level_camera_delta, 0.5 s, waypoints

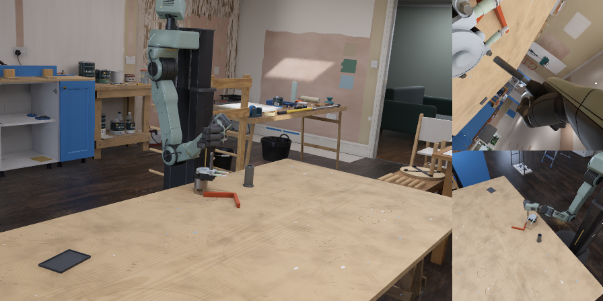R -87 382 1842, -75 3 -66, 66 4 -75, 0, tips 44 75 124, 27 47 79, 7 46 79, -13 43 72. Base. Camera 615, 1 22 98, 100 -7 0

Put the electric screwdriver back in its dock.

R532478517500479499500t499502498i500508490m499510495r500509494 B500500500
